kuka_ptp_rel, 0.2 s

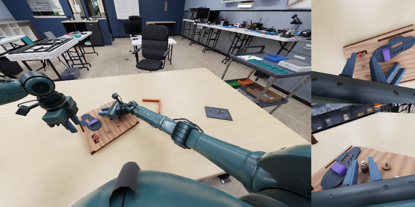R joints 51 -9 -54 42 -76 31 -75, 596 204 52, 33 90 -28, 94 -34 1, 24. L joints 100 57 -103 108 94 -84 140, 442 261 132, 0 0 -100, 100 -1 0, 32. Torso joints 323. Base. Head -12 42. Camera 111 -18 498, 73 -16 -67, -21 -98 0

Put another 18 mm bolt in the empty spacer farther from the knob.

; hold
